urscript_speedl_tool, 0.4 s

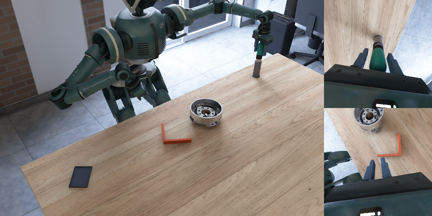R -68 948 1285, 54 83 14, 26 -1 -97, 18. L 548 965 1765, 0 100 0, -58 0 82, 55. Base. Camera 1130, -1 61 79, 100 2 0

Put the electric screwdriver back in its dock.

speedl(in_tool([0.000, 0.000, 0.000, 0.00, 0.00, 0.00]), a=5) # right
rq_move(214) # right
speedl(in_tool([0.002, 0.003, -0.136, 0.00, 0.00, 0.00]), a=5) # left
rq_move(129) # left
set_base([0.000, 0.000, 0.000])
